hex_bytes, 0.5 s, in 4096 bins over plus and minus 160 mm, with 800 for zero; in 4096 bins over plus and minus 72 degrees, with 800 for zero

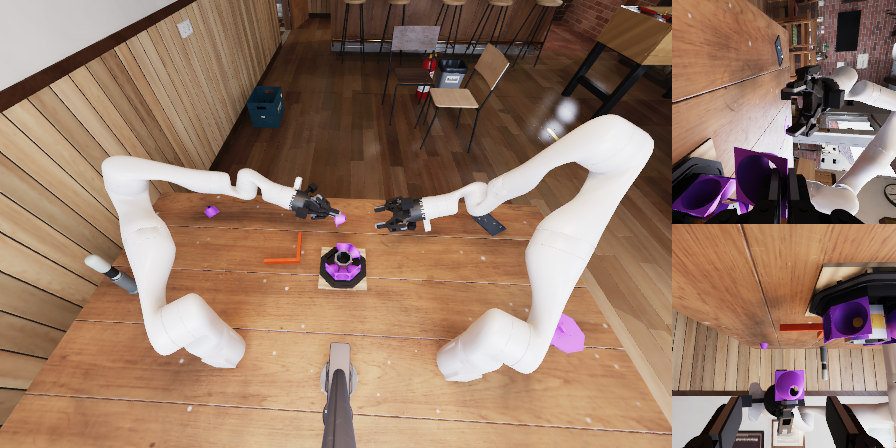R 155 670 557, -93 36 6, -6 0 -100, 66. L -10 651 560, 95 23 -22, 22 -97 -6, 4. Camera 819, 0 79 62, 100 0 0

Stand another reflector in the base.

9F38854477FE9107FB3A66647B970C8B65C38B6FEF
